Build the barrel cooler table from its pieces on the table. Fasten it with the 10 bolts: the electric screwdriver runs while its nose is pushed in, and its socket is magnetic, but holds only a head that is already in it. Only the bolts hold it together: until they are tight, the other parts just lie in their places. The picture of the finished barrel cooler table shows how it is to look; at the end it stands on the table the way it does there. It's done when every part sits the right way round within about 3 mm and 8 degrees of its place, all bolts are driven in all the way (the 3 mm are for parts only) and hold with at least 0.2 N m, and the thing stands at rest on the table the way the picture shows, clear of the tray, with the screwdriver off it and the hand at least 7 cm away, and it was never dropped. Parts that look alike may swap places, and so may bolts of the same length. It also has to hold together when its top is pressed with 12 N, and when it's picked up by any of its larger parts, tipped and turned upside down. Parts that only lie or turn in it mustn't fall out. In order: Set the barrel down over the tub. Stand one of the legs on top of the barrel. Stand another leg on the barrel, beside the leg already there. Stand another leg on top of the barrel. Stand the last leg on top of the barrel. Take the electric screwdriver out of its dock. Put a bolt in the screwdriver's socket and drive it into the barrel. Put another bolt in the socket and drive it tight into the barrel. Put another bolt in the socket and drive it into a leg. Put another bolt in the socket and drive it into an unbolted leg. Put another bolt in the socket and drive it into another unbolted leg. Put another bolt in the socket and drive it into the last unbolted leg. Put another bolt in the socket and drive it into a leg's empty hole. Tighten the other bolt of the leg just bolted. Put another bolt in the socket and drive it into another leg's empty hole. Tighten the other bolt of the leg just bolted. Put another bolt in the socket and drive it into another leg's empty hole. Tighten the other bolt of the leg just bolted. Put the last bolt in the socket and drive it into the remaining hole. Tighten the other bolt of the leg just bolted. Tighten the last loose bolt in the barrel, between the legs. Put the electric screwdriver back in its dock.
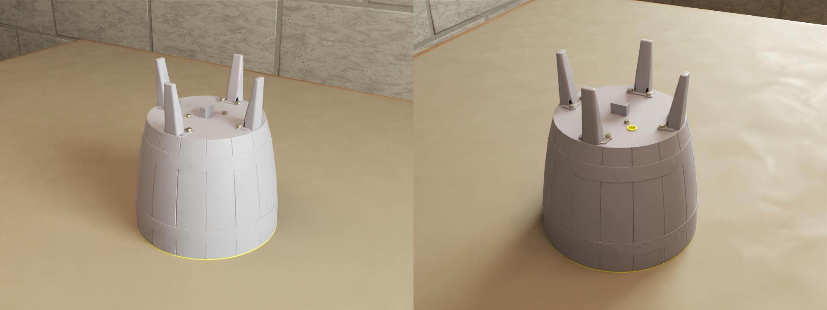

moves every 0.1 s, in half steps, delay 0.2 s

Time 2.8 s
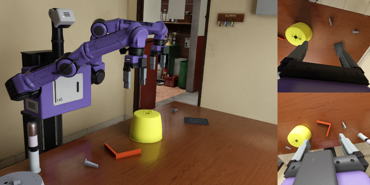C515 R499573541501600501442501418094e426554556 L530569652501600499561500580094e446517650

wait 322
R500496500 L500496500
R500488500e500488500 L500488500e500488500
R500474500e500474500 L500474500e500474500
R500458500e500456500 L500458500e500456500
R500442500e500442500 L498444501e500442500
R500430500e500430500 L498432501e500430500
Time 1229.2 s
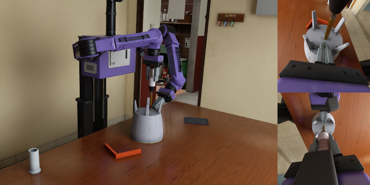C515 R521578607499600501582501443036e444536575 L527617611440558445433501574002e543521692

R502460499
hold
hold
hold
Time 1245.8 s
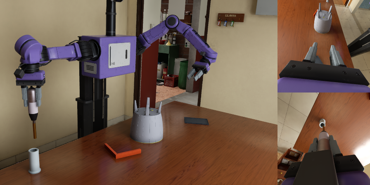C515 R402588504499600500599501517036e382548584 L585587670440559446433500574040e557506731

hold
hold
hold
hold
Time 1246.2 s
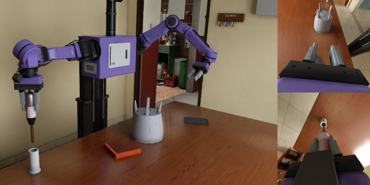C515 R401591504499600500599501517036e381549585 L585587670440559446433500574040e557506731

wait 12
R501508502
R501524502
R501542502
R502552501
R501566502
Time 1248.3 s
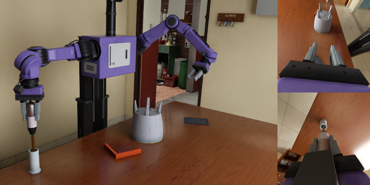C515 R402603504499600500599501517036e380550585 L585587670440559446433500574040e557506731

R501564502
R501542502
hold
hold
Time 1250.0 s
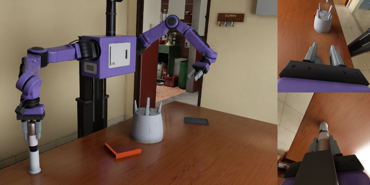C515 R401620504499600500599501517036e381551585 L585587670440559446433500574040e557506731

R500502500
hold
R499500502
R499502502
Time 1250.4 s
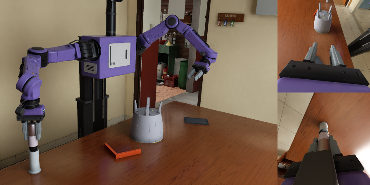C515 R401621504499600500599501517036e381551585 L585587670440559446433500574040e557506731

R498504501
R500498500
hold
hold
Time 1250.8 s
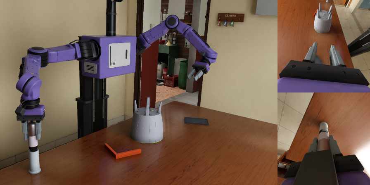C515 R401621504499600499599501517036e381551585 L585587670440559446433500574040e557506731

hold
hold
hold
R500500500500500500527
hold
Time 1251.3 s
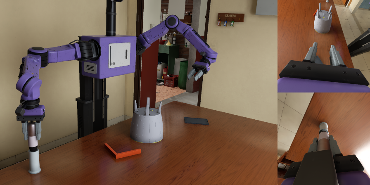C515 R401621504499600500599501517036e381551585 L585587670440559446433500574040e557506731

hold
hold
hold
hold
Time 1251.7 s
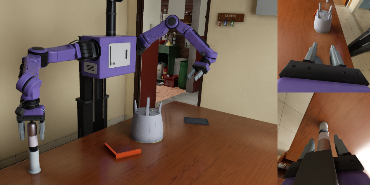C515 R401621504499600500599501517063e381551585 L585587670440559446433500574040e557506731

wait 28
R501486502
R501464502
R500434500
R498408501
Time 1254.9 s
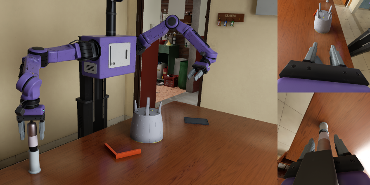C515 R401620504499600500599501517063e381551585 L585587670440559446433500574040e557506731

R498398501
R500400500
R500416500
R500436500
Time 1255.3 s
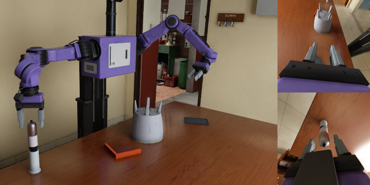C515 R401607504499600499599501517063e380551586 L585587670440559446433500575040e557506731

R500460500
hold
R501492502
hold
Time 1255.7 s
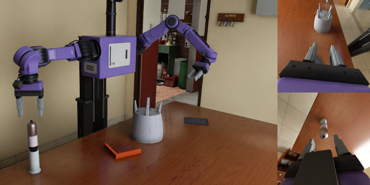C515 R401596504499600500599501517063e380550585 L585587670440559446433500574040e557506731

hold
hold
hold
R500500500
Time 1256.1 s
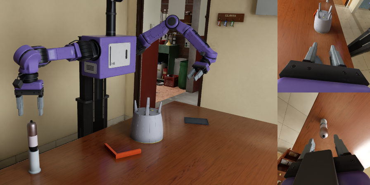C515 R401596504499600500599501517063e380550585 L585587670440559446433500574040e557506731

hold
hold
hold
hold
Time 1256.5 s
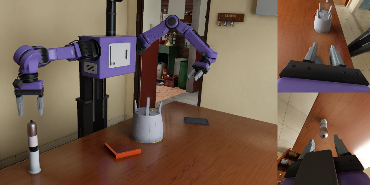C515 R401596504499600500599501517063e381549585 L585587670440559446433500574040e557506731

done
